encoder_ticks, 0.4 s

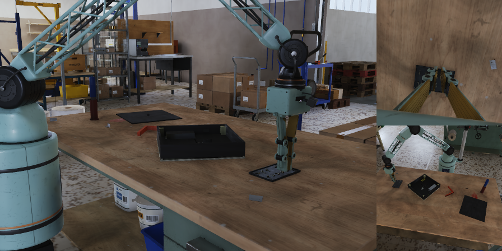R joints 48 48 84 0 48 40, 621 -667 49, 0 0 -100, -100 -3 0, 11. Torso joints 5. Base. Camera -322 -1336 419, 62 75 -22, 77 -64 0
2599,2598,3006,2048,2589,2503,11,5,0,0,2048

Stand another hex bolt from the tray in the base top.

2588,2596,3042,2047,2553,2519,12,5,0,0,2048
